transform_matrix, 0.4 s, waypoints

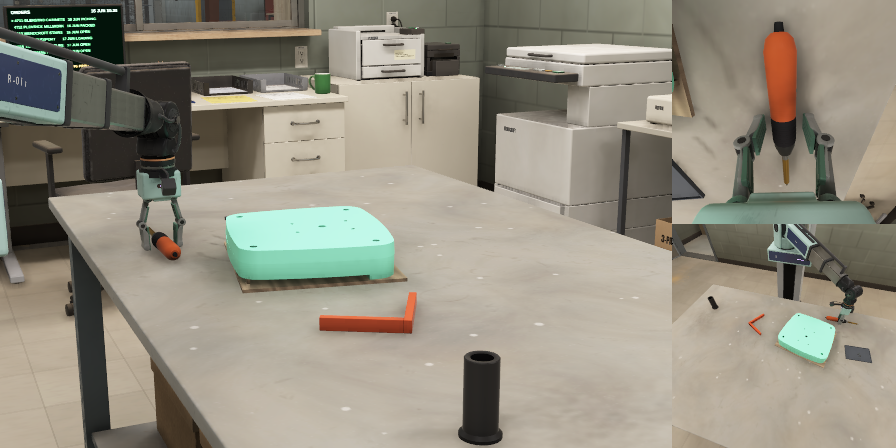R 485 504 19, 0 0 -100, -100 2 0, 48. Base. Camera 43 -1250 473, 40 88 -23, 91 -42 -1
matrix: -0.022 -1.000 -0.001 0.485 -1.000 0.022 0.000 0.504 0.000 0.001 -1.000 0.019; gripper: 0.048
base: 0.000 0.000 0.000

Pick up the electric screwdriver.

matrix: -0.024 -1.000 -0.001 0.485 -1.000 0.024 0.000 0.504 0.000 0.001 -1.000 0.019; gripper: 0.008
